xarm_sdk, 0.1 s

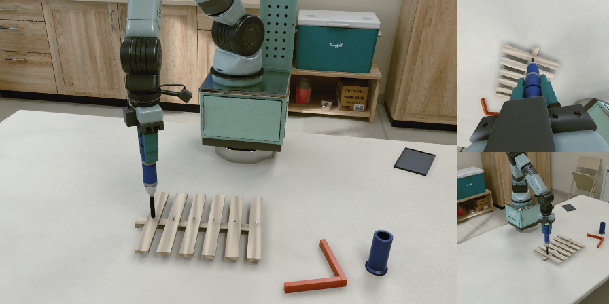R 440 -165 205, 0 -1 -100, -82 -57 0, 32. Camera 1276 149 682, -87 -14 -47, -16 99 1
arm.set_servo_cartesian([439.7, -165.2, 204.8, 180.0, -0.5, -55.1])
arm.set_gripper_position(286)

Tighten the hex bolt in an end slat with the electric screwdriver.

arm.set_servo_cartesian([438.7, -165.4, 197.9, 180.0, -0.3, -55.3])
arm.set_gripper_position(0)
